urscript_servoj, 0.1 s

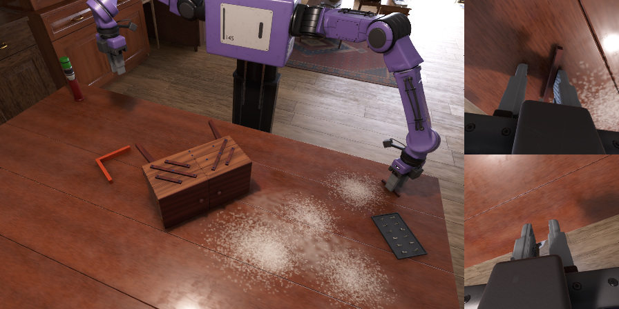R joints 170 72 13 117 -42 -101 75, 420 -381 272, 0 -1 -100, -24 -97 1, 20. L joints 117 46 -28 73 24 -42 -7, 356 659 18, 0 0 -100, 70 -71 0, 36. Torso joints 761. Base. Camera 1194 337 785, -69 -24 -69, -35 94 3
servoj([2.9626, 1.2567, 0.2317, 2.0393, -0.7296, -1.7710, 1.3115]) # right
rq_move(201) # right
servoj([2.0412, 0.8081, -0.4969, 1.2748, 0.4201, -0.7347, -0.1270]) # left
rq_move(157) # left
set_torso([0.761])
set_base([0.000, 0.000, 0.0000])

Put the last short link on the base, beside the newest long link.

servoj([2.0501, 0.8200, -0.5056, 1.2738, 0.4174, -0.7353, -0.1370]) # left
set_base([0.000, 0.000, 0.0001])
